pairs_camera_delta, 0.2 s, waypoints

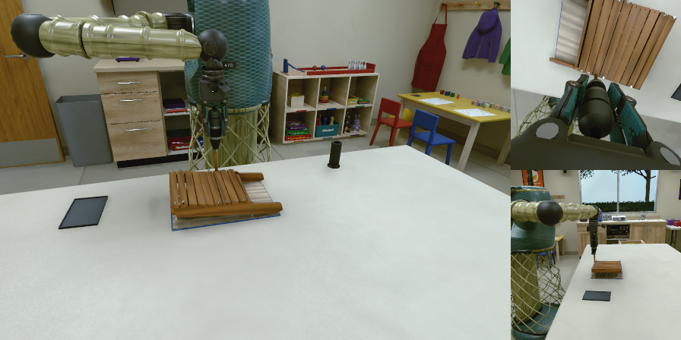R -123 -128 941, -2 90 44, -97 10 -24, 35. Base. Camera 517, 2 -89 -45

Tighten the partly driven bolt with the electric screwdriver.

position x=+0 y=+3 z=+2 rotation rx=+0.2 ry=+0.0 rz=+0.0 grip=-10 | base forward=+0 left=+0 turn_left=+0.0
